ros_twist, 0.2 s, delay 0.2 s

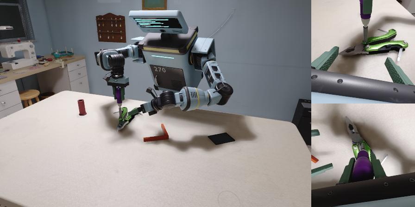R 560 -57 167, 0 1 -100, 21 -98 0, 34. L 557 64 108, 9 -87 -49, -97 3 -22, 110. Base. Camera 1366 670 601, -78 -47 -40, -52 86 0

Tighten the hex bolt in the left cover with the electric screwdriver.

right_twist: {linear: {x: 0.000, y: 0.000, z: -0.007}, angular: {x: 0.00, y: 0.00, z: 0.00}}
right_gripper: {position: 0.000}
left_twist: {linear: {x: 0.000, y: 0.000, z: 0.000}, angular: {x: 0.00, y: 0.00, z: 0.00}}
left_gripper: {position: 0.110}
cmd_vel: {linear: {x: 0.000, y: 0.000}, angular: {z: 0.00}}
